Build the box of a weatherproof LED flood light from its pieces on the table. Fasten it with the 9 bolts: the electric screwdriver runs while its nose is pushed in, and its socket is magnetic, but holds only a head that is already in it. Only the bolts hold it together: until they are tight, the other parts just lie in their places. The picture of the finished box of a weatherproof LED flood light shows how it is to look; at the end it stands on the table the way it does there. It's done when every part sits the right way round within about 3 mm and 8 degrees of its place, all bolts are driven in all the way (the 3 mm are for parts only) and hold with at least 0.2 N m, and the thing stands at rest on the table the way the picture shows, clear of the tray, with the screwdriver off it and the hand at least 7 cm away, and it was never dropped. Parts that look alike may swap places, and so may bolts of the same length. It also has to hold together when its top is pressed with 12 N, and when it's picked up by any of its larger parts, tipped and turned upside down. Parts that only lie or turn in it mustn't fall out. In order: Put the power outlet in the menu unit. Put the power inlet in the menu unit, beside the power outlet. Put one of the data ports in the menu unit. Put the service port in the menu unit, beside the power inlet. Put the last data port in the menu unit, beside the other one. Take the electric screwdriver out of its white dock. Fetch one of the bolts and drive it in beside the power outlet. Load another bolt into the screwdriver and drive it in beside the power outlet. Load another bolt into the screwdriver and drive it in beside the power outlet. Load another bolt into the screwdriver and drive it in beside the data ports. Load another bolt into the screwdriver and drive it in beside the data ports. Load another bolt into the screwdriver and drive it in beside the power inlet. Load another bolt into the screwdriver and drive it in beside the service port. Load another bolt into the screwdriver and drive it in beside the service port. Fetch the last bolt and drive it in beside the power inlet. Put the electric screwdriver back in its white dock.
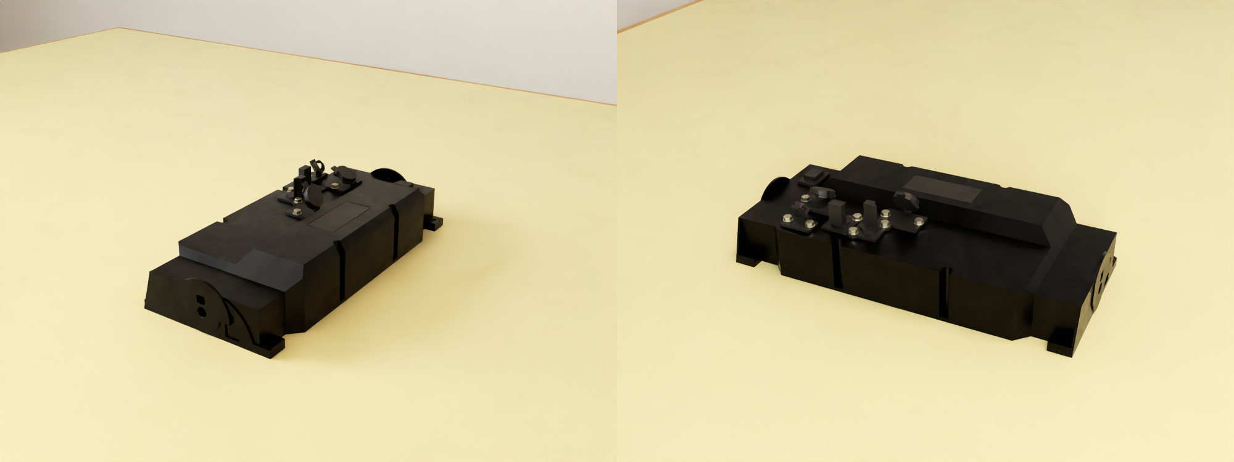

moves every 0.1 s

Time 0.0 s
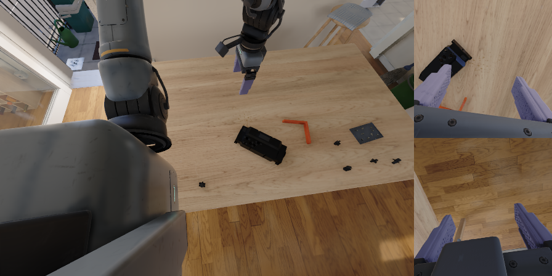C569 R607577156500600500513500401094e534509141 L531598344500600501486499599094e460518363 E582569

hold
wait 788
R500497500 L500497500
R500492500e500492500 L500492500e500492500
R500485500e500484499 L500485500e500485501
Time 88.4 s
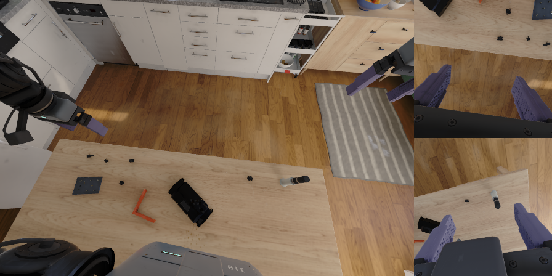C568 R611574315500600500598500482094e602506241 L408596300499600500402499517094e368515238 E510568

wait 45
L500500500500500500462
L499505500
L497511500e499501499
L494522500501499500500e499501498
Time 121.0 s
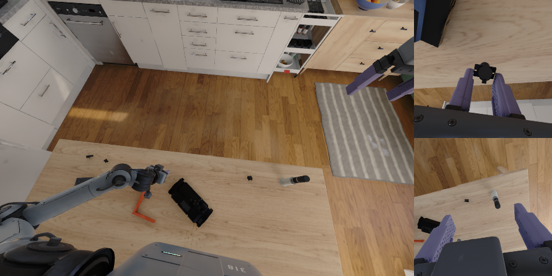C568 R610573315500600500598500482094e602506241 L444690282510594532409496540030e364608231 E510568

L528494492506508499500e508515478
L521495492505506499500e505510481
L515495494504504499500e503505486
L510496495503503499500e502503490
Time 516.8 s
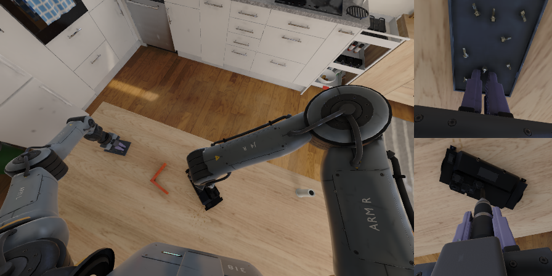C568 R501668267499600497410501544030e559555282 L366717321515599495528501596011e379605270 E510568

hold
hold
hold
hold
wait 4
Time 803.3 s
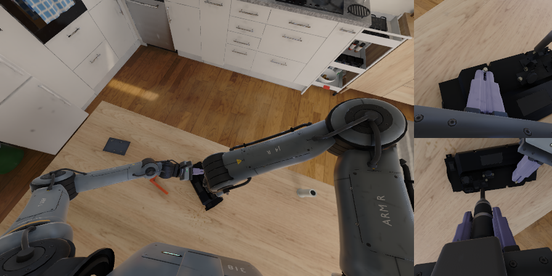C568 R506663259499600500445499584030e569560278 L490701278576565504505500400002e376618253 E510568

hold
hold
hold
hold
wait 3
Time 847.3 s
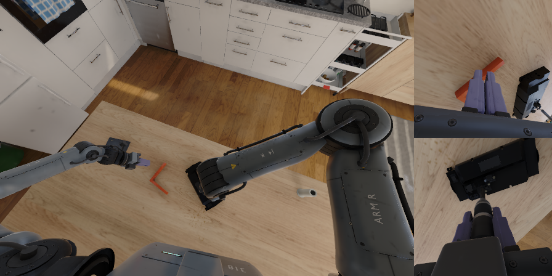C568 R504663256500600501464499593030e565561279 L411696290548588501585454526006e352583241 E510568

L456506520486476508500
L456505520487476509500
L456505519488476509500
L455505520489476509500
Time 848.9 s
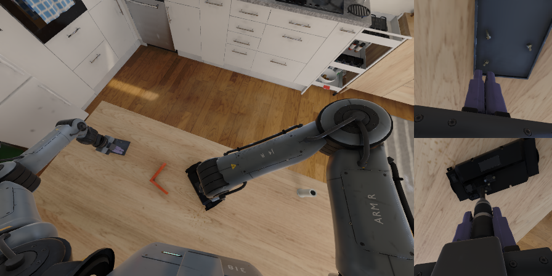C568 R504663256500600501464499593030e565561279 L364705310520598494532500595006e363597255 E510568

hold
hold
hold
hold
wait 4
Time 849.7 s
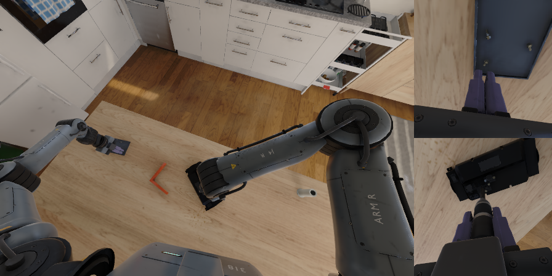C568 R504663256500600501464499593030e565561279 L364705310520598494532500595006e363597255 E510568

hold
hold
hold
hold
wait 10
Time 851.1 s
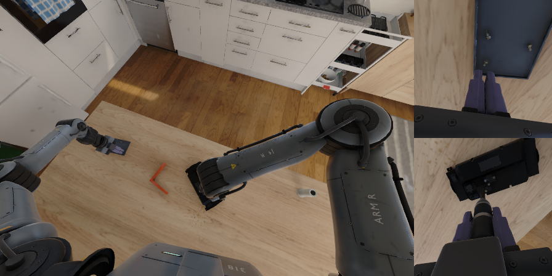C568 R504663256500600501464499593030e565561279 L364705310520598494532500595006e363597255 E510568

hold
hold
hold
hold
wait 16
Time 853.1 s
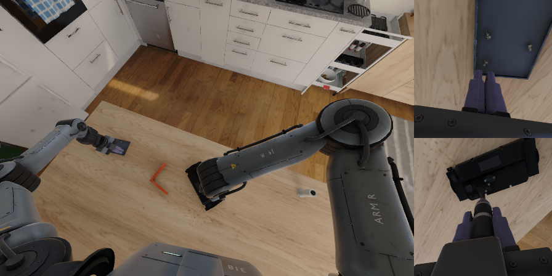C568 R504663256500600501464499593030e565561279 L364705310520598494532500595006e363597255 E510568

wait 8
L500501500
L500505500499502499500
L499509499498505498500
L500511500498507497500
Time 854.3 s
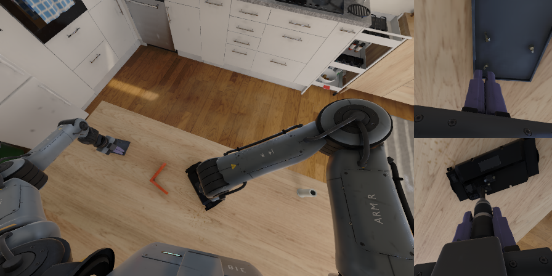C568 R504663256500600501464499593030e565561279 L364708310521597491535500594006e365599257 E510568

L500510500498507497500
L501507500499505498500
hold
R500499499 L500501499500501500500
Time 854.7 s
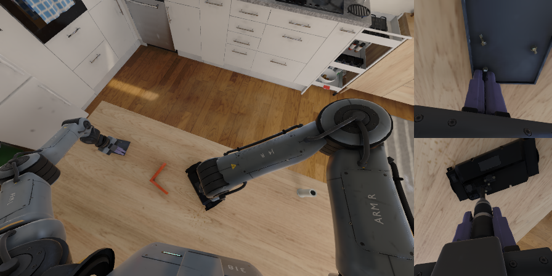C568 R504663256500600501464499593030e565561279 L364711310524596488542501591006e370602262 E510568

hold
hold
hold
hold
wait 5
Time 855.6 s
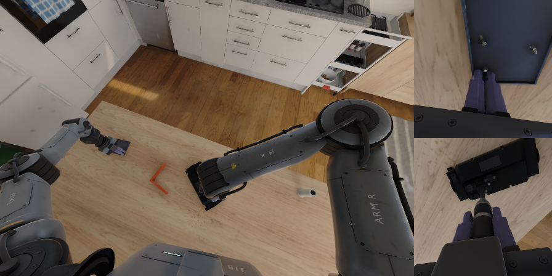C568 R504663256500600501464499593030e565561279 L364711310524596488543501590006e370602262 E510568

hold
hold
hold
hold
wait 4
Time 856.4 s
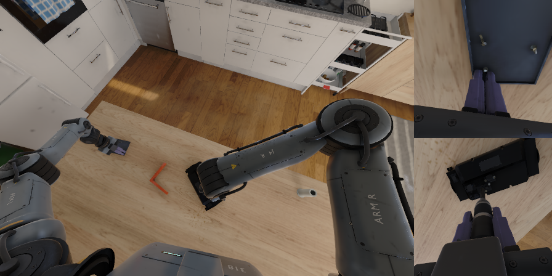C568 R504663256500600501464499593030e565561279 L364711310524596488543501591006e370602262 E510568

hold
hold
hold
hold
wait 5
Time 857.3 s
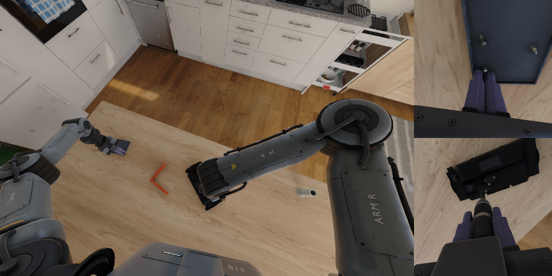C568 R504663256500600501464499593030e565561279 L364711310524596488543501590006e370602262 E510568

hold
hold
L500502500500500500497
hold
hold
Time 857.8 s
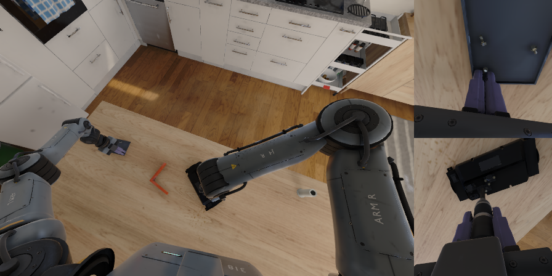C568 R504663256500600501464499593030e565561279 L364711310524596488543501591006e370602262 E510568

L500502500500500500504
L500502500500500500504
L500502499500500500504
hold
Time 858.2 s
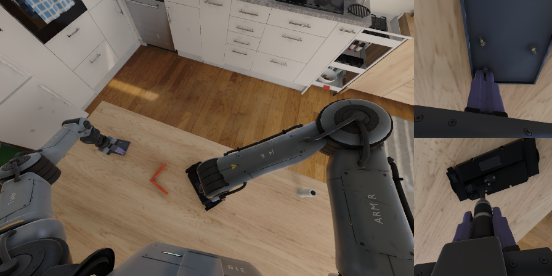C568 R504663256500600501464499593030e565561279 L364711310524596488543500591002e370602262 E510568

hold
hold
hold
hold
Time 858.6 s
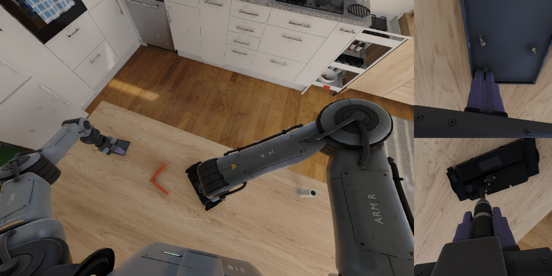C568 R504663256500600501464499593030e565561279 L364711310524596488543500591002e370602262 E510568

hold
hold
hold
hold
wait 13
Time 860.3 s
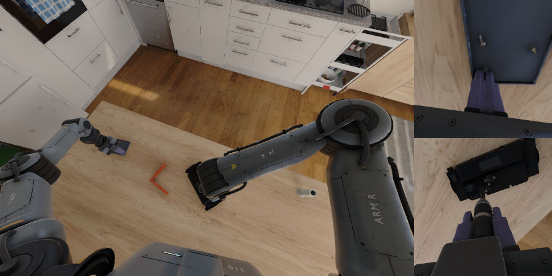C568 R504663256500600501464499593030e565561279 L364711310524596488543500591002e370602262 E510568

hold
hold
hold
hold
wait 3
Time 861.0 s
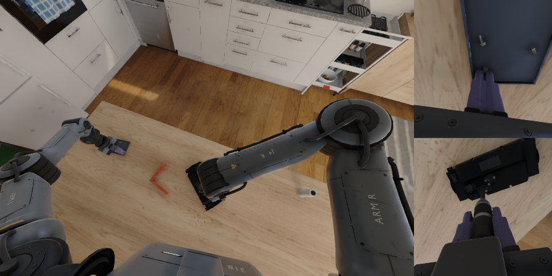C568 R504663256500600501464499593030e565561279 L364711310524596488543500591002e370602262 E510568

hold
hold
hold
hold
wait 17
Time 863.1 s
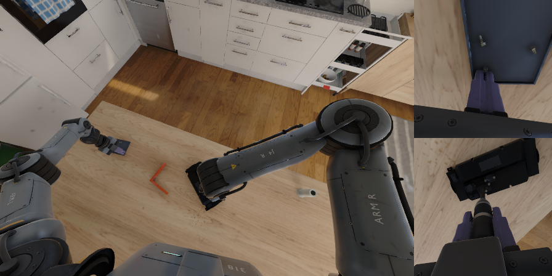C568 R504663256500600501464499593030e565561279 L364711310524596488543500591002e370602262 E510568

hold
hold
hold
hold
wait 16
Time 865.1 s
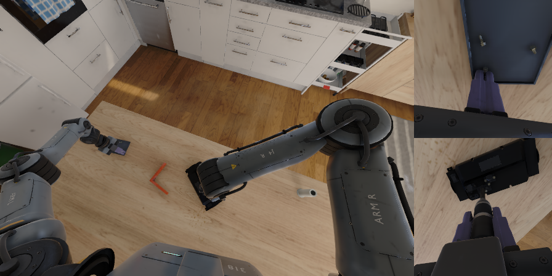C568 R504663256500600501464499593030e565561279 L364711310524596488543500591002e370602262 E510568

hold
hold
hold
hold
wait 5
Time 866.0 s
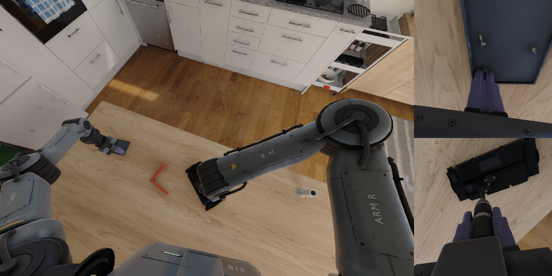C568 R504663256500600501464499593030e565561279 L364711310524596488543500591002e370602262 E510568

hold
hold
hold
hold
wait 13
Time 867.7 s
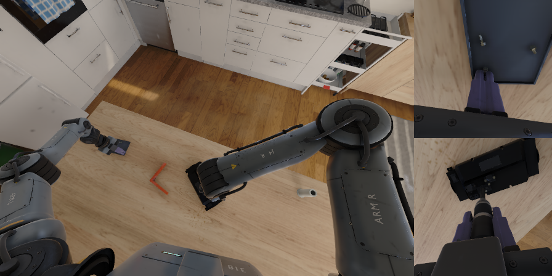C568 R504663256500600501464499593030e565561279 L364711310524596488543500591002e370602262 E510568

hold
hold
hold
hold
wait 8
